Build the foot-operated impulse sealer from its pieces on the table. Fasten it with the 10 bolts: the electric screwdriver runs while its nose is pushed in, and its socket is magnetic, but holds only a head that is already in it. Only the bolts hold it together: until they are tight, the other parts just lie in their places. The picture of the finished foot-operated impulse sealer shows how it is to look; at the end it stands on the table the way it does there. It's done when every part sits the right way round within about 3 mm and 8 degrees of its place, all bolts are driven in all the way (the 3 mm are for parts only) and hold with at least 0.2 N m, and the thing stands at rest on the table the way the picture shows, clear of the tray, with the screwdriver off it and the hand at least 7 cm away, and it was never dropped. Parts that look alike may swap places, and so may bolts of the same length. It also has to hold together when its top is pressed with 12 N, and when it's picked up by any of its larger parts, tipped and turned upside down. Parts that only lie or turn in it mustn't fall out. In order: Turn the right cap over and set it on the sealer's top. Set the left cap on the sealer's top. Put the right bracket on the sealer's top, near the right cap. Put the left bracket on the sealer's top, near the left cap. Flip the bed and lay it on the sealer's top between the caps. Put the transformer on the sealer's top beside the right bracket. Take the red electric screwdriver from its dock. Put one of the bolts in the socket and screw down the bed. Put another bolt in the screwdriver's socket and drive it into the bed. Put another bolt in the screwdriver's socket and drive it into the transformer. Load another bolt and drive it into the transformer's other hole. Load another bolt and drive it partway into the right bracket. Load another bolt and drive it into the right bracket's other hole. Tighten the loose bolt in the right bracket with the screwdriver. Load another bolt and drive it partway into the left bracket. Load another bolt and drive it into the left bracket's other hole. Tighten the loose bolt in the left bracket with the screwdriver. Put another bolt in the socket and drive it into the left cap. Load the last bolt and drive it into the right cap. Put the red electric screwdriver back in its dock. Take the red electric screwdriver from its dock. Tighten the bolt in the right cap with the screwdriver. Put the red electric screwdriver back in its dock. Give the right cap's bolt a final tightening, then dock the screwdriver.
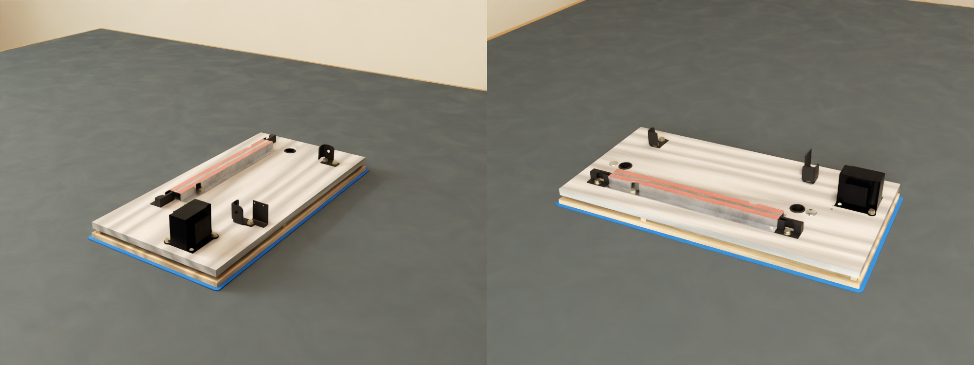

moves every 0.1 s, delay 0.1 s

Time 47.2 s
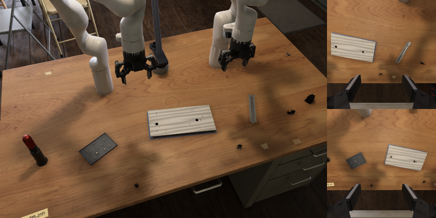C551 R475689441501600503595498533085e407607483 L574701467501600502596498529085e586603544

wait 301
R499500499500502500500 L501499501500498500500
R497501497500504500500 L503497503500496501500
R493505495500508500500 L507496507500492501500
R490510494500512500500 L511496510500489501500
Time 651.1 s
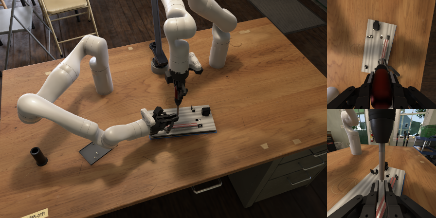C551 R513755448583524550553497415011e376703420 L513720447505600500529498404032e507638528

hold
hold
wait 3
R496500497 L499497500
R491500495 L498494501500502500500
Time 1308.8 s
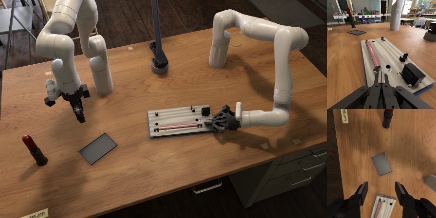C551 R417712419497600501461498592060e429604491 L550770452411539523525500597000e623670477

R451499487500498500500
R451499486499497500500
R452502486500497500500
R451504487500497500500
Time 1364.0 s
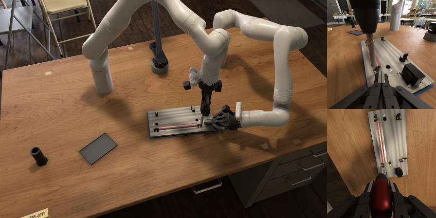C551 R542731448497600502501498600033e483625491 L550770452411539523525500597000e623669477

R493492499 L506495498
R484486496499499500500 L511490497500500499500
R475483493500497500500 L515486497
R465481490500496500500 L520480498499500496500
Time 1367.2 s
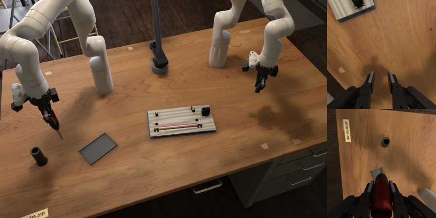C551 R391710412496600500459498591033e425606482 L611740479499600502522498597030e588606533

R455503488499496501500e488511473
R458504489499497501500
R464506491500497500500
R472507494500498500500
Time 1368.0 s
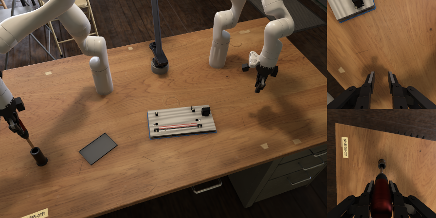C551 R364715406496600500452498588033e414614464 L611740479499600502522498597030e588606533

hold
hold
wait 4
R500500500
R500503500
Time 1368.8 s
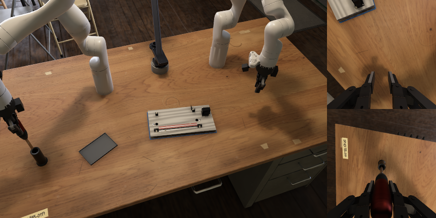C551 R363715406496600500452498588033e414614464 L611740479499600502522498597030e588606533

R500509500
R500516500
R500522500
R500528500
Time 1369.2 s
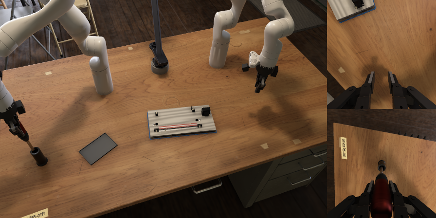C551 R363719406496600500452498588033e414615463 L611740479499600502522498597030e588606533

R500533501
R500532501500499500500
R500528500
R501523500
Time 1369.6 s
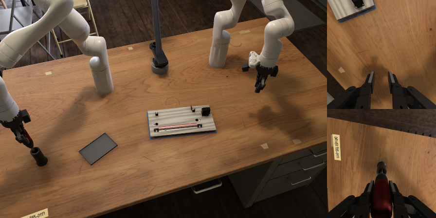C551 R363733406496600500452498587033e413618458 L611740479499600502522498597030e588606533

R501518500
R501512500
R500507500
R500503500
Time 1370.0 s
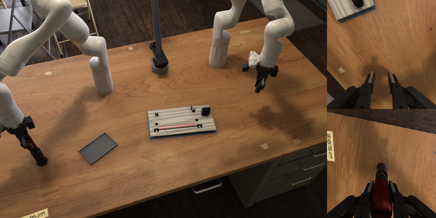C551 R364741406496600500451498587033e412620455 L611740479499600502522498597030e588606533

R500502500
R499501499
hold
hold
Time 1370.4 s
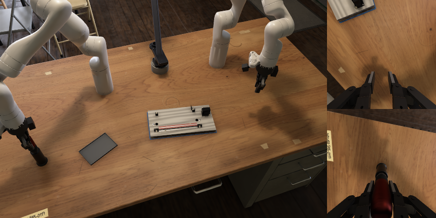C551 R364742406496600500451498587033e411620454 L611740479499600502522498597030e588606533

hold
hold
hold
R500501499499500500528
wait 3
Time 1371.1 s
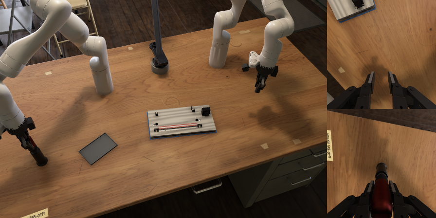C551 R364742406496600500451498587033e411620454 L611740479499600502522498597030e588606533

hold
hold
hold
hold
hold
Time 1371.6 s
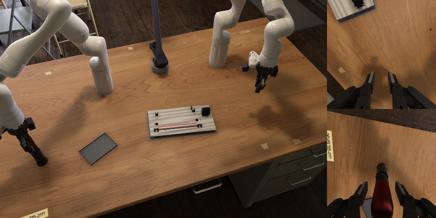C551 R364743406496600500451499587061e411620454 L611740479499600502522498597030e588606533

R500498500
R500494500
R500487499
R500479499
R500469500
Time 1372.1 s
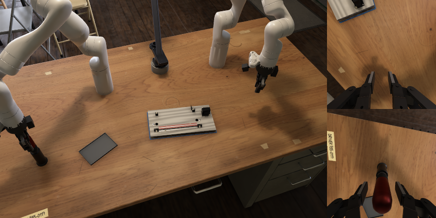C551 R364739406496600500451499587061e412619455 L611740479499600502522498597030e588606533

R500464501
R500466501
R499472501
R499480500
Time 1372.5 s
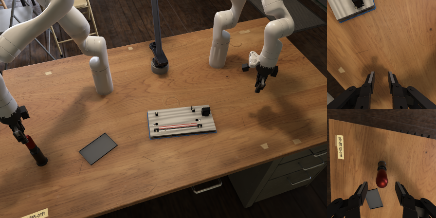C551 R364724406496600499451499587061e413616461 L611740479499600502522498597030e588606533

R500487499
hold
hold
hold
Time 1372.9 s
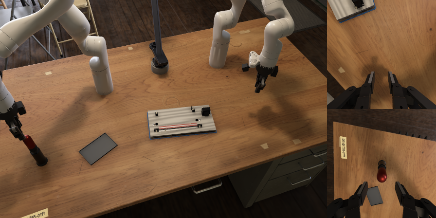C551 R364720406496600499451499587061e413614463 L611740479499600502522498597030e588606533

hold
hold
hold
hold
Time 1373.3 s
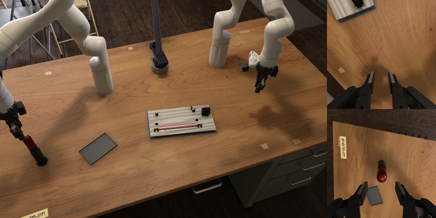C551 R364720406496600500451499587061e413615463 L611740479499600502522498597030e588606533

hold
hold
hold
hold
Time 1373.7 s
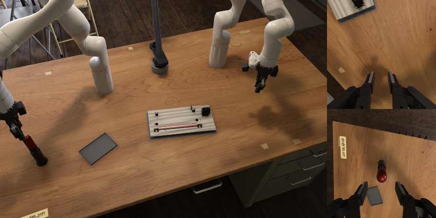C551 R364720406496600500451499587061e413615463 L611740479499600502522498597030e588606533

done
